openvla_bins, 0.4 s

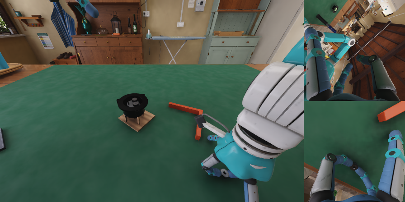R 164 170 249, 0 82 57, 100 5 -8, 14, tips 0 -14 110, 93 0 111, 0 13 110, -92 0 112. L -94 -237 139, 100 -3 4, -5 -57 82, 17, tips 0 15 123, 95 0 110, 0 -15 123, -96 0 108. Base. Head -3 35. Camera 286, 0 -82 -58

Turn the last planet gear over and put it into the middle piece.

128 122 123 128 128 128 1 128 128 128 123 128 132 128 128 128 133 128 132 128 128 128 128 128 128 35 128 128 128 128 128 128 128 128 128 128 128 128 128 128 128 128 128
